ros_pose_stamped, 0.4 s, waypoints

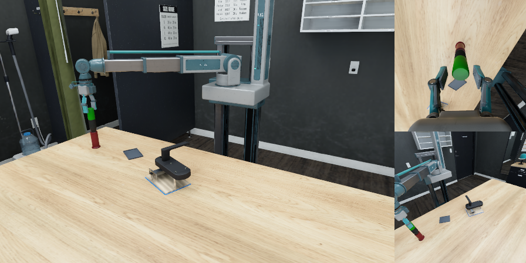R 707 -499 985, 0 0 -100, -96 -26 0, 56. Base. Camera 1584 741 1378, -79 -50 -35, -53 85 -2
pose: {position: {x: 0.7068, y: -0.4988, z: 0.9848}, orientation: {x: 0.795, y: -0.607, z: 0.000, w: 0.001}}
gripper: {position: 0.0561}
base: {forward: 0.0000, left: 0.0000, turn_left: 0.000}

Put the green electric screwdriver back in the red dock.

pose: {position: {x: 0.7068, y: -0.4987, z: 1.0339}, orientation: {x: 0.795, y: -0.607, z: 0.000, w: 0.001}}
base: {forward: 0.0000, left: 0.0002, turn_left: 0.000}
